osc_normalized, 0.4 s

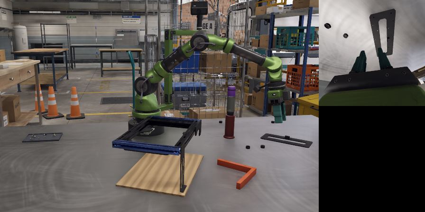R 538 198 103, 20 -1 -98, 2 100 -1, 36. Camera 859 -1052 431, -58 78 -22, 80 60 0

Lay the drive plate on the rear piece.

[0.149, 0.391, -0.234, 0.006, -0.082, 0.019, 0.23]
